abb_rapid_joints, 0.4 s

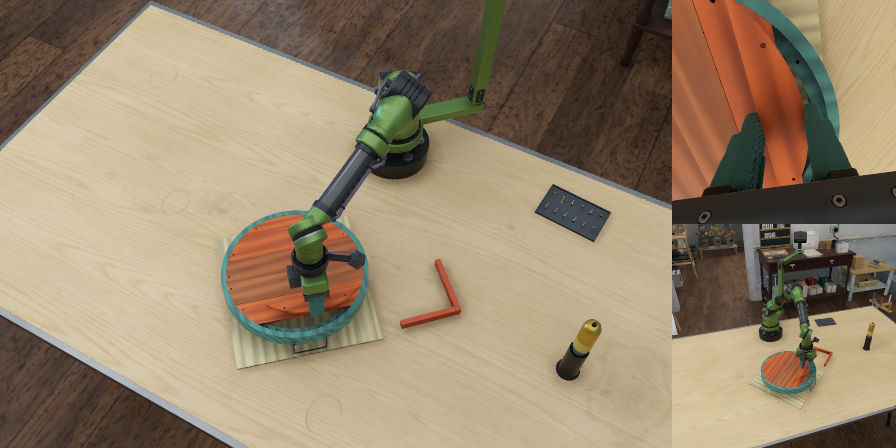R joints 14 42 -38 80 9 77 14, 406 -306 115, 7 1 -100, 100 -6 7, 35. Camera 1132 -463 1468, -54 15 -83, 28 96 -1
MoveAbsJ [14.3,42.3,-38.2,80.1,9.4,76.8,14.4], vmax, fine, tool0;
g_MoveTo 35.4;

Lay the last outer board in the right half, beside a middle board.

MoveAbsJ [15.8,44.9,-37.5,76.3,9.7,78.1,14.3], vmax, fine, tool0;
g_MoveTo 23.2;
